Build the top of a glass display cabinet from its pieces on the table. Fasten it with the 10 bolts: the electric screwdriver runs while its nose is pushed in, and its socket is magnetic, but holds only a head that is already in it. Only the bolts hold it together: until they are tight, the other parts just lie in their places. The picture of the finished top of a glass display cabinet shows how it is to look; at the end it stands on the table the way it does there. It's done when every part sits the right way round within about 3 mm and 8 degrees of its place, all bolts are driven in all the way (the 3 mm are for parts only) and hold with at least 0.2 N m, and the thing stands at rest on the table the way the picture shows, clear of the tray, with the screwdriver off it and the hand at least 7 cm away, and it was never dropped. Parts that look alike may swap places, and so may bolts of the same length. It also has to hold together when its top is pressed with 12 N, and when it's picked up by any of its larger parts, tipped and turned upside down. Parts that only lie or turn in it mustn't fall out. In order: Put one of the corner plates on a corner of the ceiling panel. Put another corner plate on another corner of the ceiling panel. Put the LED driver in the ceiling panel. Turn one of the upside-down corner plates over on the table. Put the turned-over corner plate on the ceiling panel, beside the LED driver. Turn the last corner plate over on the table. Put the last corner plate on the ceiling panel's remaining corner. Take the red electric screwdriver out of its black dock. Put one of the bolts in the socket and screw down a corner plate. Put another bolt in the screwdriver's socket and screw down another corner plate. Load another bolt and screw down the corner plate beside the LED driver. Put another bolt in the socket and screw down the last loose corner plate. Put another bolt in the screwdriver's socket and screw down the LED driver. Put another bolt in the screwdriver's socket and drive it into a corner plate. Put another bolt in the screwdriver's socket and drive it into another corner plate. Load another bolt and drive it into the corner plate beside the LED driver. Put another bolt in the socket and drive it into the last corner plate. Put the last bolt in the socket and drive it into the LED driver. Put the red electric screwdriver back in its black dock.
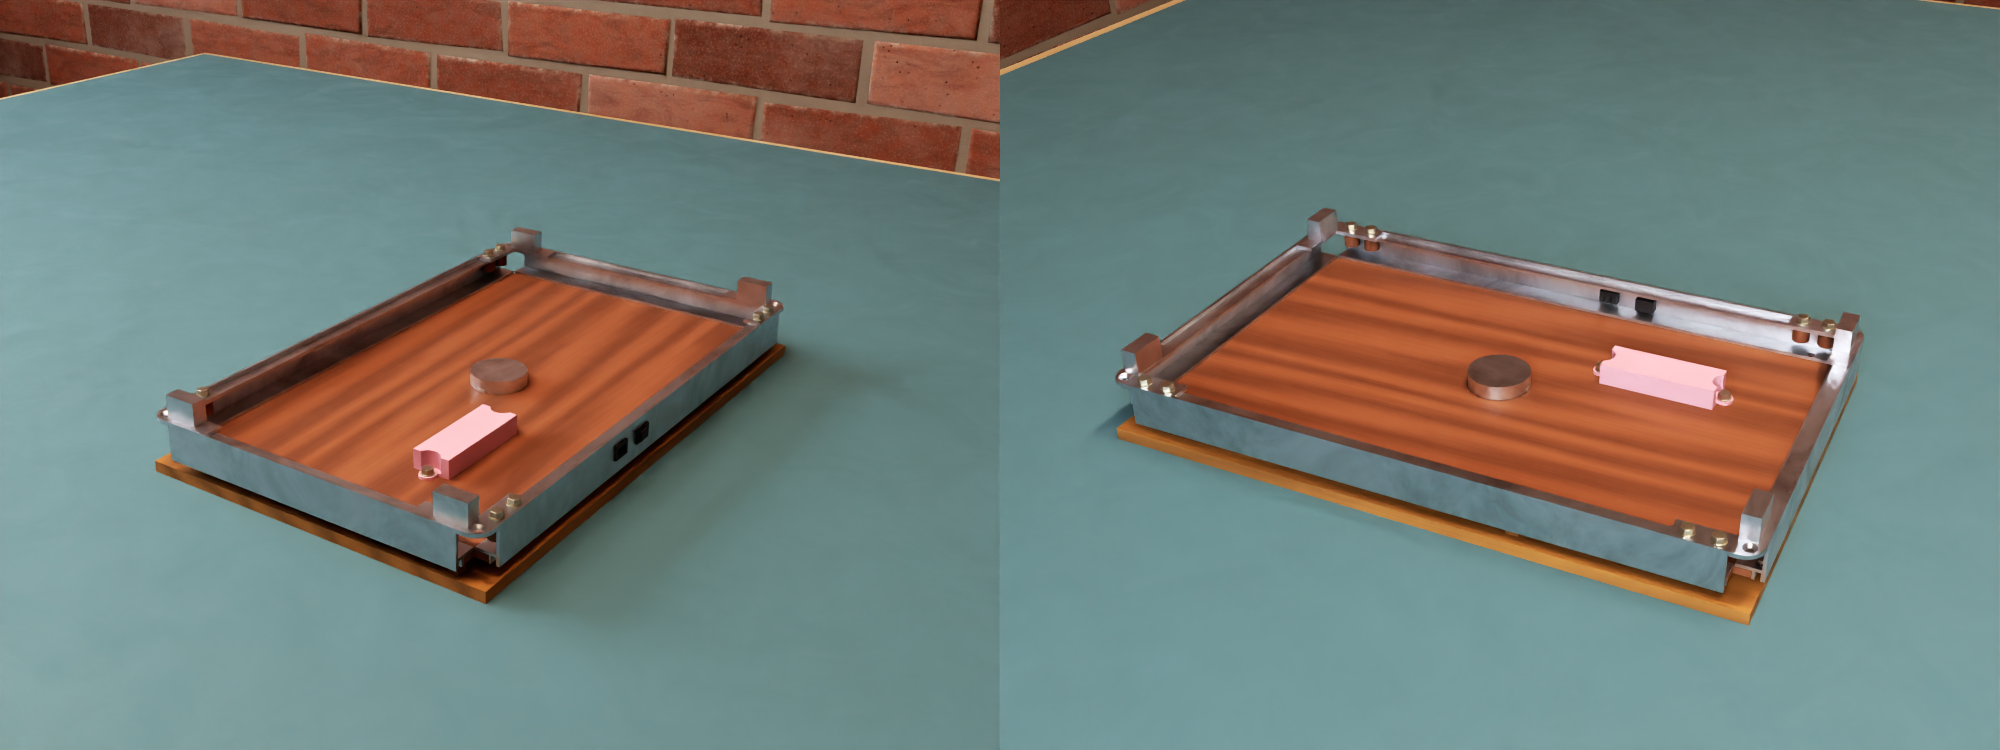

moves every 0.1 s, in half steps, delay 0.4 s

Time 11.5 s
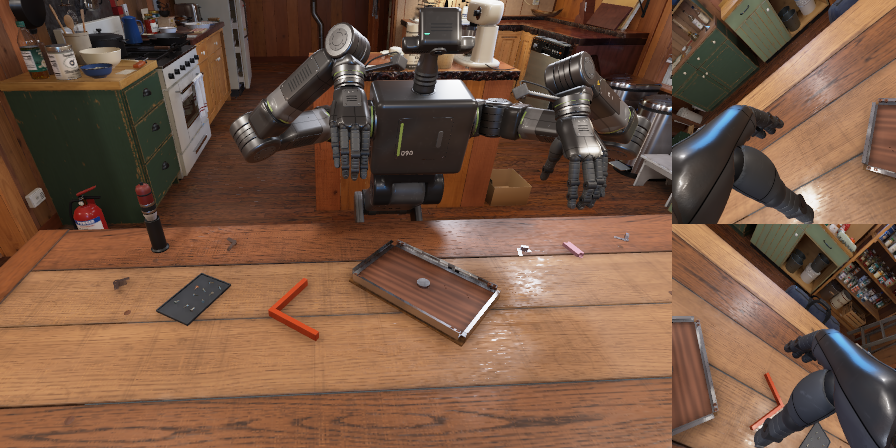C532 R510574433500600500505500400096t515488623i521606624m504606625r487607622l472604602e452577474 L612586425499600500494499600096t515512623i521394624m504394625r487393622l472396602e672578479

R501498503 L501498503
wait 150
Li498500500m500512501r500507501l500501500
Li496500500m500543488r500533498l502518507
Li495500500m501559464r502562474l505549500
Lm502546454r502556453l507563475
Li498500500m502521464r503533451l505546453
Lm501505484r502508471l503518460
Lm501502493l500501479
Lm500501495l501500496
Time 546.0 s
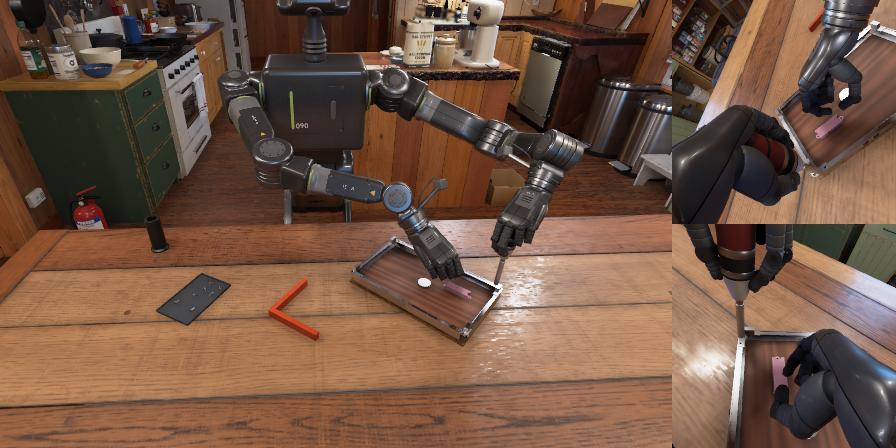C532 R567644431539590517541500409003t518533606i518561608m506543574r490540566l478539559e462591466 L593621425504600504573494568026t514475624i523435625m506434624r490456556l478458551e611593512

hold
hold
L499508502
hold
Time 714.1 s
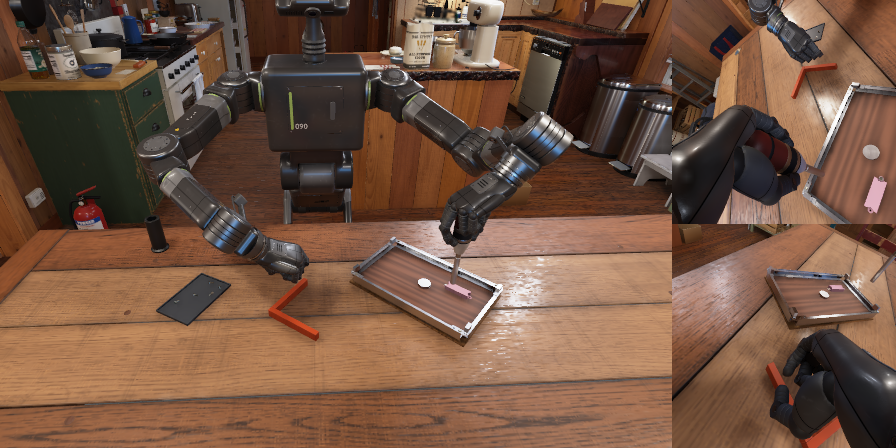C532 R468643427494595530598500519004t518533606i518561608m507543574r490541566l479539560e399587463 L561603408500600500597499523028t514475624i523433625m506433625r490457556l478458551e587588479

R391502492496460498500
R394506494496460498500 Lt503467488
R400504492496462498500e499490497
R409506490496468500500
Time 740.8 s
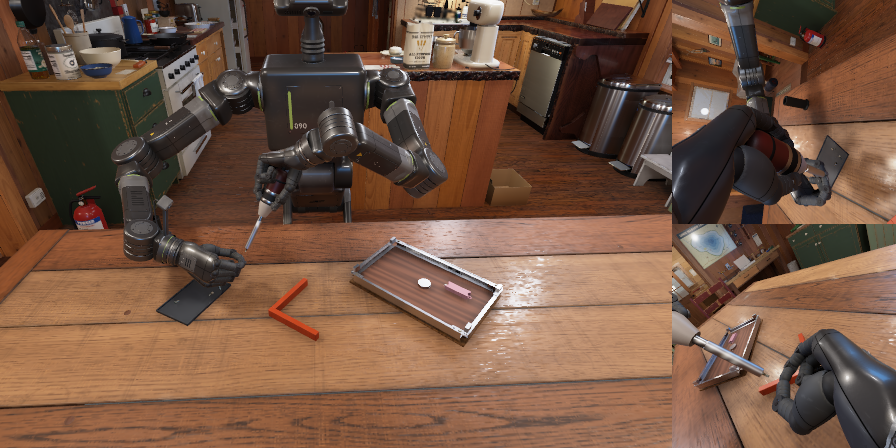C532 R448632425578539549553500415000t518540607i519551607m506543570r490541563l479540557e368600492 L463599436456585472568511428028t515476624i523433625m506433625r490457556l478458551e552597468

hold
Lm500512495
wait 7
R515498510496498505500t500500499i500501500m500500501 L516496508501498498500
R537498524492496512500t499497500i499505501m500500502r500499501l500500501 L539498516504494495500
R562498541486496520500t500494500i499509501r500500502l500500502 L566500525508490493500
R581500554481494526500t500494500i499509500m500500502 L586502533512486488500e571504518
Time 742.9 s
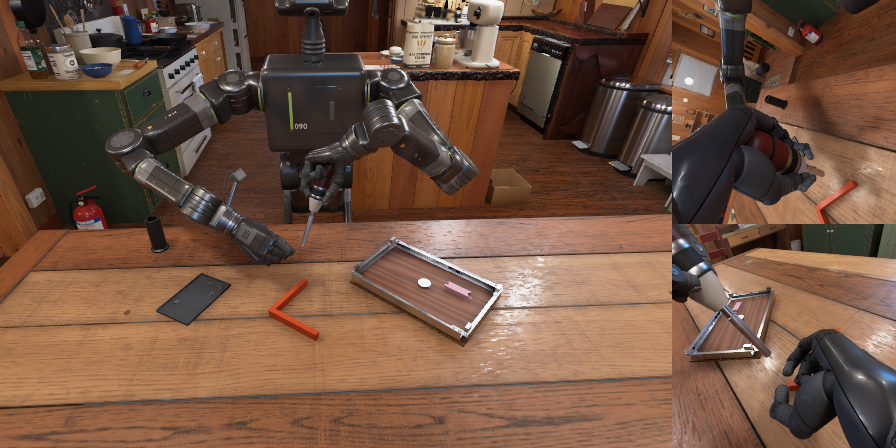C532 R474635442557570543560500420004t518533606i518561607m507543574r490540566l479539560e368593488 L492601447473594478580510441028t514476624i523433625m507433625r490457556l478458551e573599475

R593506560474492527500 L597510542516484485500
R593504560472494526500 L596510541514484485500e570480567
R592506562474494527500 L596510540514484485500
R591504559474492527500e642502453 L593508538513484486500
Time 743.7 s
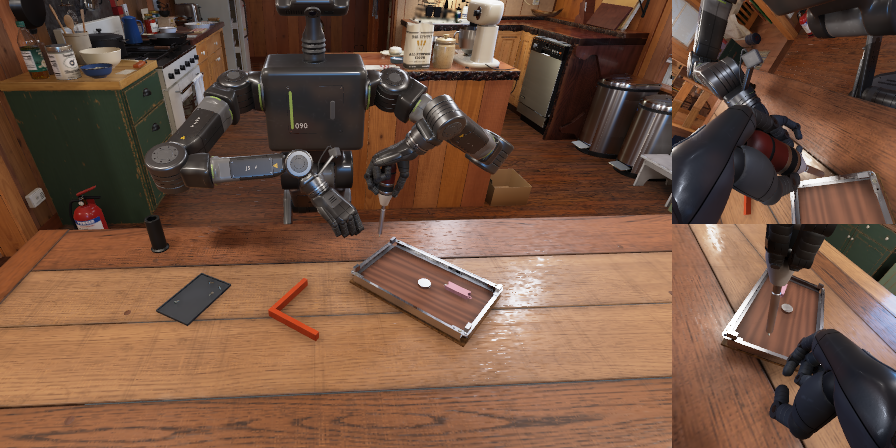C532 R510639465520596519569500428004t518533606i518561607m507543574r490540566l479539560e401593464 L532607463494600494593503462028t514476624i523433625m507433625r490457556l478458551e602596499

R507522508e521506501 L504524502501498498500
R498512504
hold
hold
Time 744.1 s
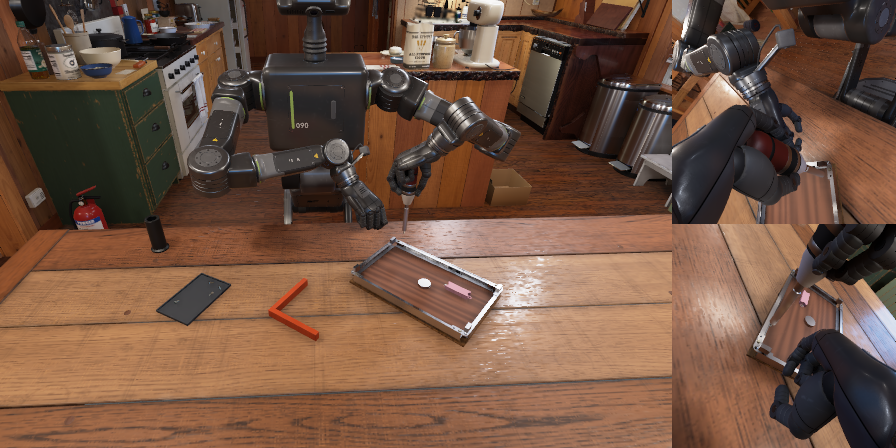C532 R523641473507600507572500431004t518533606i518561607m507543574r490540566l479539560e426593460 L545610468500600501595500470028t514476624i523433625m507433625r490457556l478458551e611592510

hold
hold
hold
hold
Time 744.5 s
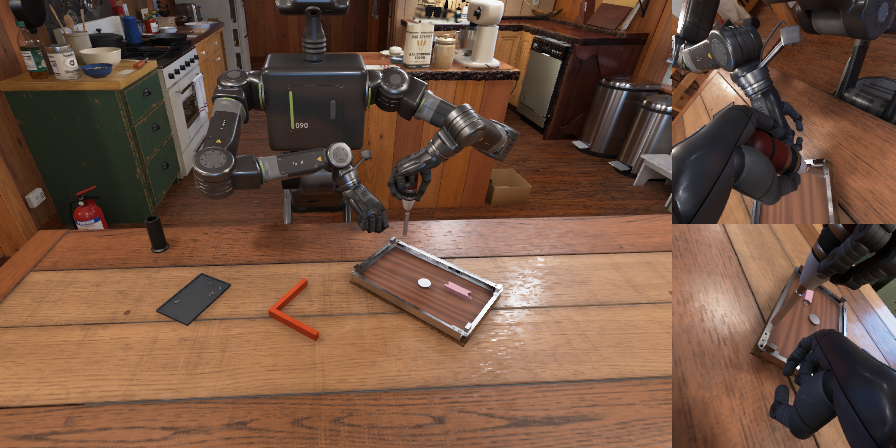C532 R524644474506600506572500431004t518533606i518561607m507543574r490540566l479539560e428594460 L546613468501600501595499470028t514476624i523433625m507433625r490457556l478458551e611593512

hold
Lt504469489
hold
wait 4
Lt504469489i498517495
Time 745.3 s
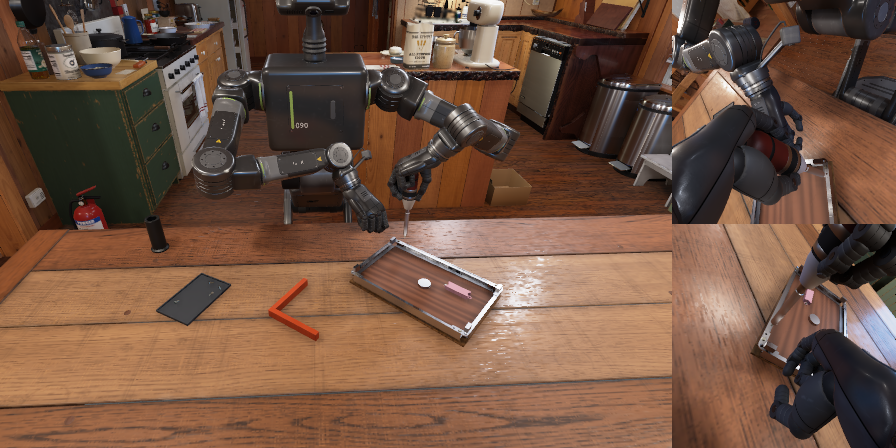C532 R524644474506600506572500431004t518533606i518561607m507543574r490540566l479539560e428594460 L546613468501600501595499470028t514476624i523433625m507433625r490457556l478458551e611593512

hold
hold
hold
hold
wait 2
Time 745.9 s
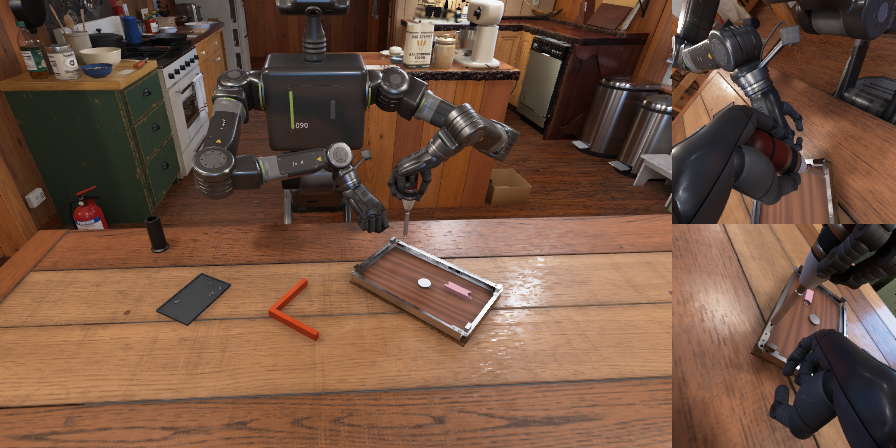C532 R524644474506600506572500431004t518533606i518561607m507543574r490540566l479539560e428594460 L546613468501600501595499470028t515476624i524433626m507433625r490457556l478458551e611593512

hold
Lt504469489i497517494
hold
hold
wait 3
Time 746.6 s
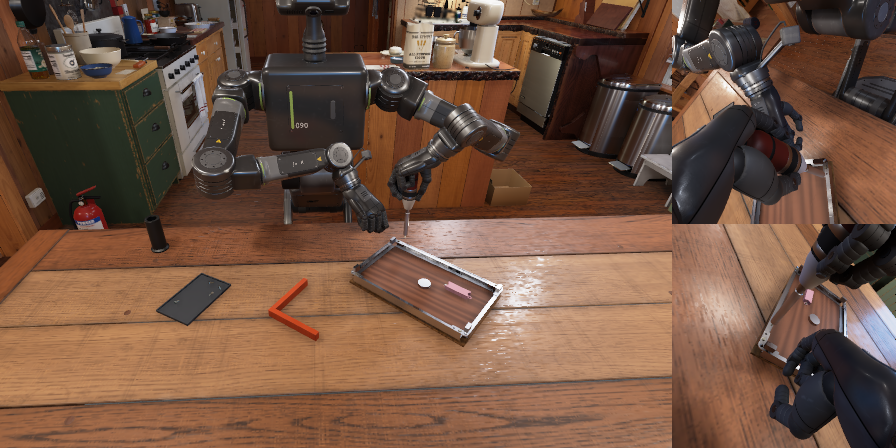C532 R524644474506600506572500431004t518533606i518561607m507543574r490540566l479539560e428594460 L546613468501600501595499470028t515476624i524433626m507433625r490457556l478458551e611593512

hold
hold
hold
hold
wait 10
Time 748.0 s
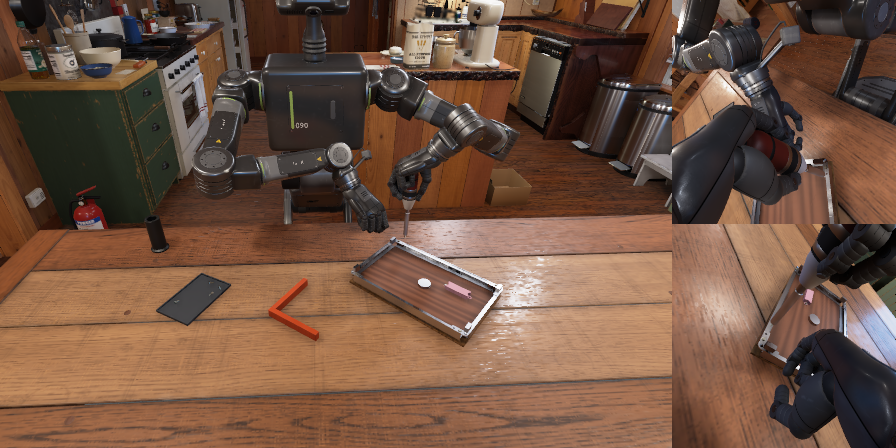C532 R524644474506600506572500431004t518533606i518561607m507543574r490540566l479539560e428594460 L546613468501600501595499470028t515476624i523433626m507433625r490457556l478458551e611593512

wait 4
L498498504
L496504505
L491512505
L491518505
L494518504
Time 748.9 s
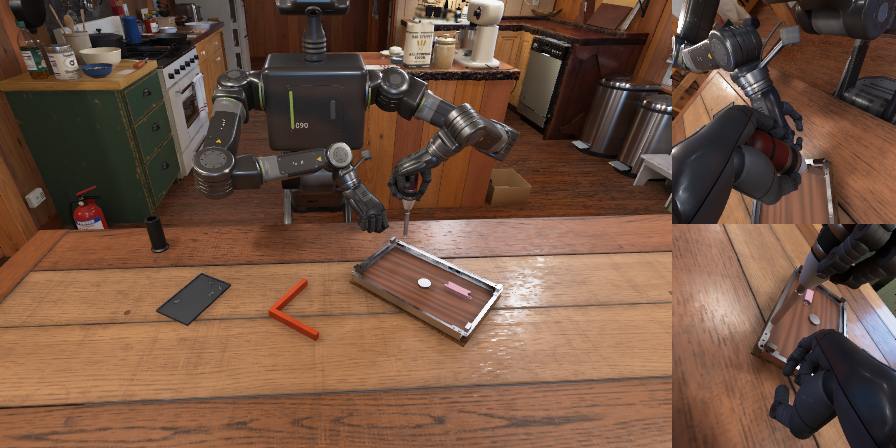C532 R524644474506600506572500431004t518533606i518561607m507543574r490540566l479539560e428594460 L546613468501600501595499470028t515476624i523433626m507433625r490457556l478458551e611593512

L498510504
hold
hold
hold
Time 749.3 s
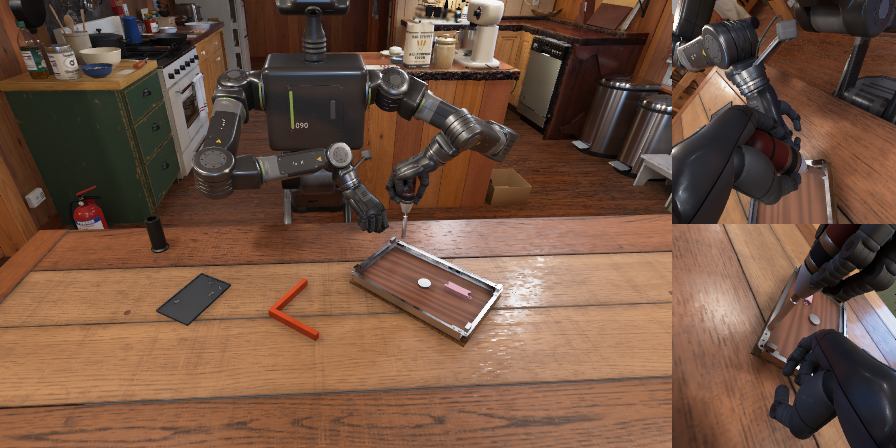C532 R524644474506600506572500431004t518533606i518561607m507543574r490540566l479539560e428594460 L545617469501600501595499470028t515476624i523433626m507433625r490457556l478458551e611594513

hold
L497496501
hold
L497498501
L497500501
L497504501
hold
R499498502 Li498516495
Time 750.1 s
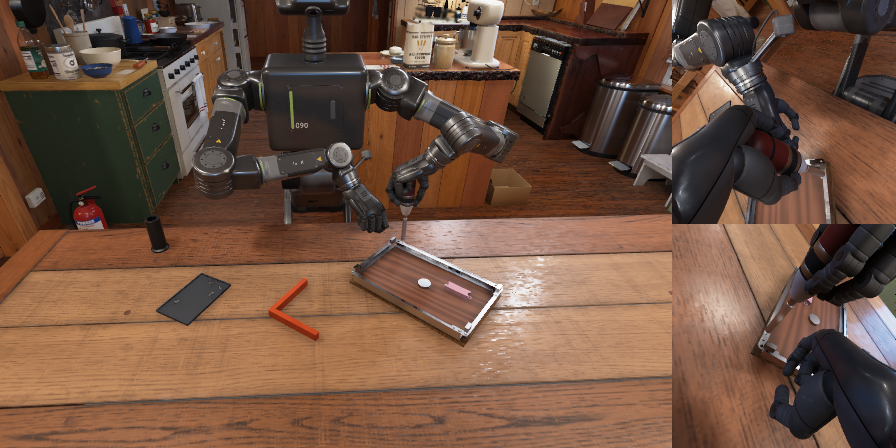C532 R524644474506600506572500431004t518533606i518561607m507543574r490540566l479539560e428594460 L545617469501600501595499470028t515476624i523433626m507433625r490457556l478458551e611594514

Lt503469489
L497498501
hold
hold
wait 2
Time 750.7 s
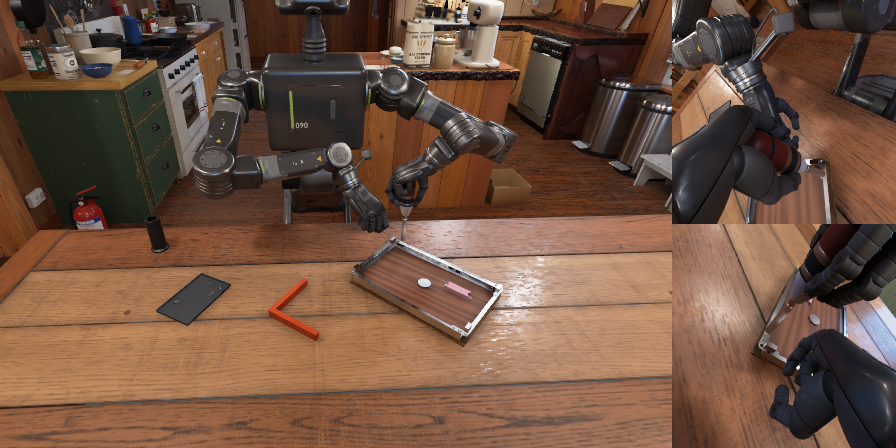C532 R524644474506600506572500431004t518533606i518561607m507543574r490540566l479539560e428594460 L545618469501600501595499470027t515476624i524433625m507433625r490457556l478458551e611595514

hold
hold
Le496514500
L499498502
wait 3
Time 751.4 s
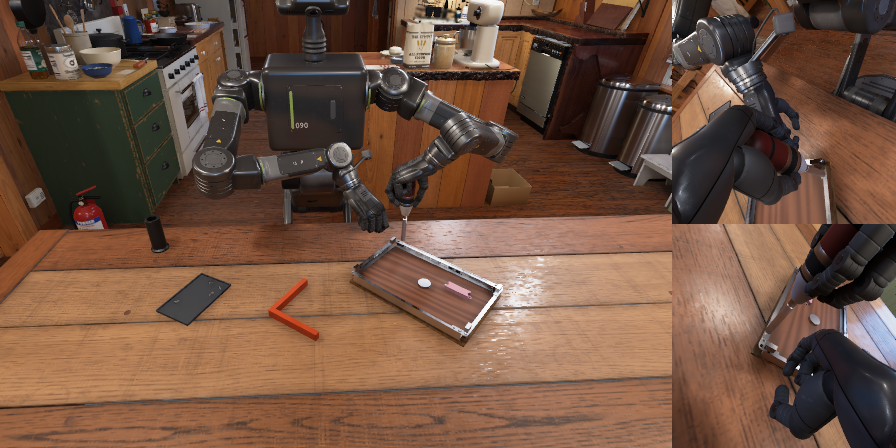C532 R524644474506600506572500431004t518533606i518561607m507543574r490540566l479539560e428594460 L544618469501600501595499470027t515476624i524433625m507433625r490457556l478458551e611595513

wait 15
L497496501
hold
L497498501
L497498501
L498498499
Lm499512496
L498498499
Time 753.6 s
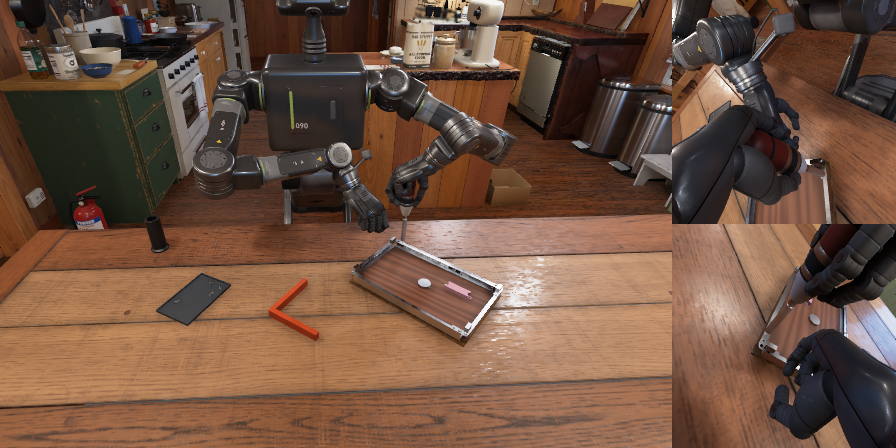C532 R524644474506600506572500431004t518533606i518561607m507543574r490540566l479539560e428594460 L545618469501600501595499470027t515476624i524433626m507433625r490457556l478458551e610596513

hold
hold
L496496503
hold
hold
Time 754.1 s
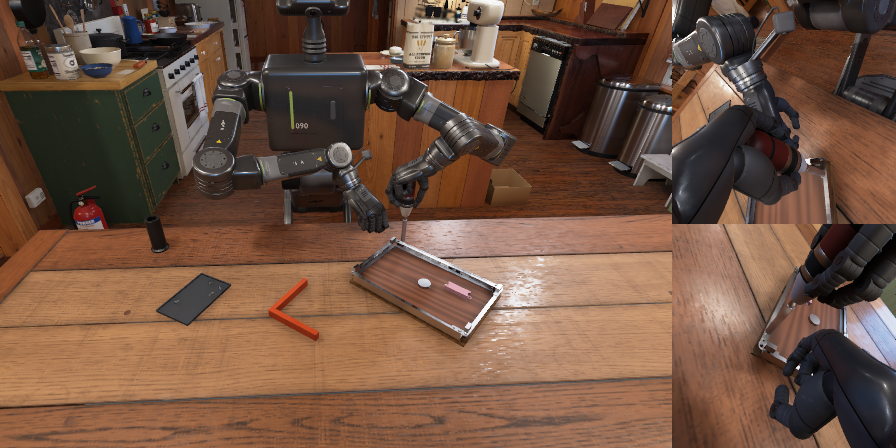C532 R524644474506600506572500431004t518533606i518561607m507543574r490540566l479539560e428594460 L545618468501600501595499470027t515476624i524433626m506433625r490457556l478458551e610597513

hold
hold
hold
Le496512500
L499498502
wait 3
L496498503
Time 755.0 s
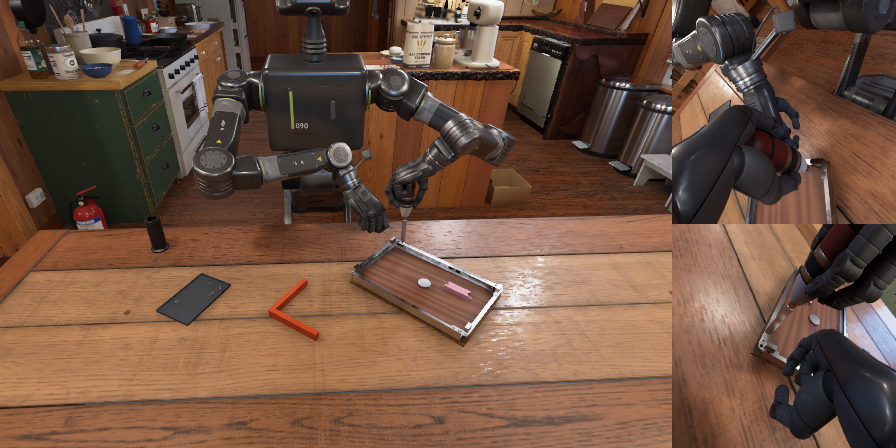C532 R524644474506600506572500431004t518533606i518561607m507543574r490540566l479539560e428594460 L544618468501600501595499470027t515476624i524433626m506433625r490457556l478458551e610597513

hold
Lt502469489
hold
L499496502
L499498502m500513495
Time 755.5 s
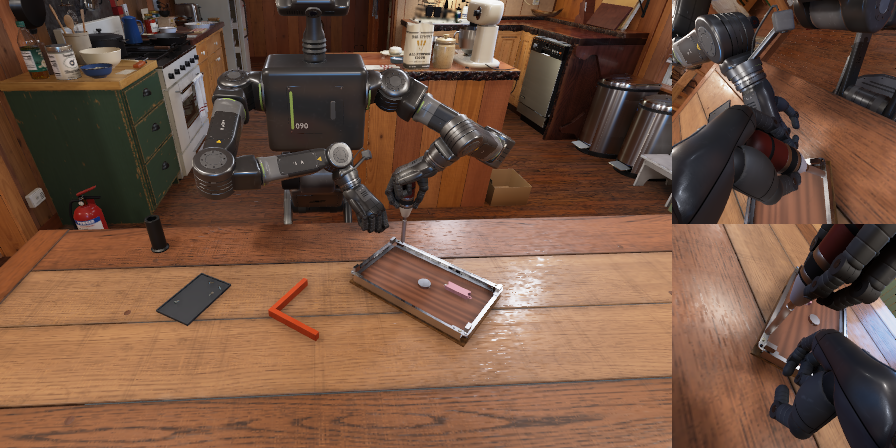C532 R524644474506600506572500431004t518533606i518561607m507543574r490540566l479539560e428594460 L544619468501600501595499470027t515476624i524433626m506433625r490457556l478458551e609598513

hold
hold
hold
L497498501
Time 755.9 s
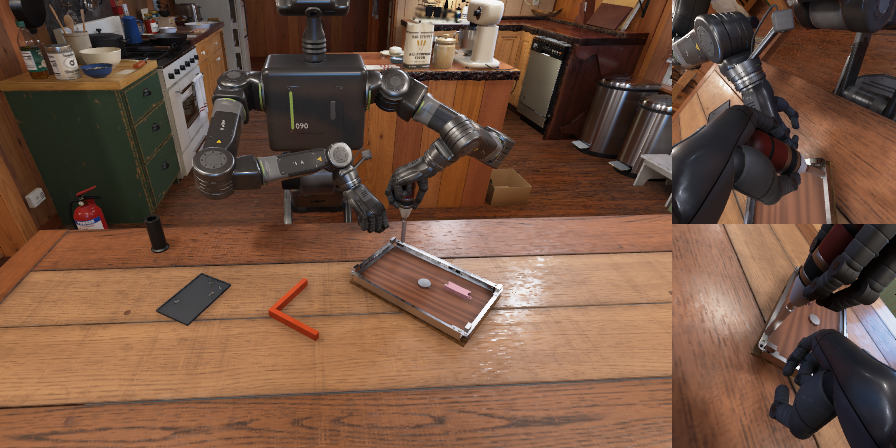C532 R524644474506600506572500431004t518533606i518561607m507543574r490540566l479539560e428594460 L544619468501600501595499470027t515475624i524433626m506433626r490457556l478458551e609598513

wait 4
Lt503469489
hold
L499500502
L499504502
L499506502
L497508501
hold
L499506502500502500500
L499504502
